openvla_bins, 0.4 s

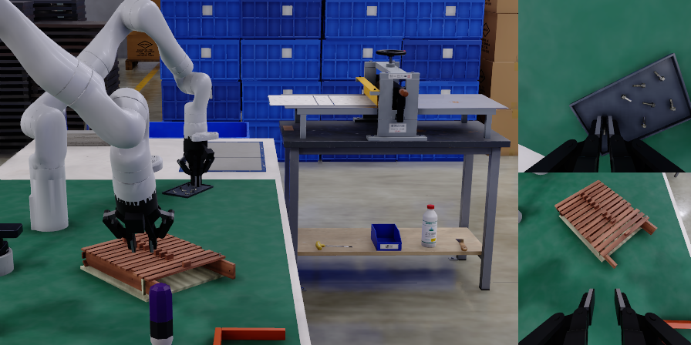R -224 131 1517, -1 72 70, 100 0 2, 28. L -202 21 2540, -1 97 24, -83 13 -54, 6. Camera 669, 0 -97 -24

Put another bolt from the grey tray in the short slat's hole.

128 128 128 128 128 128 84 128 116 121 128 128 128 15
